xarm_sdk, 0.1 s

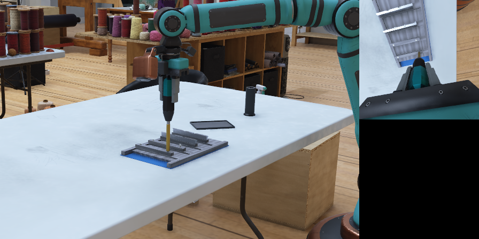R 583 541 195, -1 -1 -100, -100 4 1, 34. Base. Camera -409 1958 572, 54 -80 -25, -83 -56 2
arm.set_servo_cartesian([582.5, 541.1, 194.8, 179.6, -0.4, -92.5])
arm.set_gripper_position(259)
base.move(0.0, 0.0, 0.0)

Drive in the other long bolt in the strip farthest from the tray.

arm.set_servo_cartesian([582.0, 540.7, 192.2, 179.6, -0.4, -92.5])
arm.set_gripper_position(181)
base.move(0.1, -0.1, 0.0)
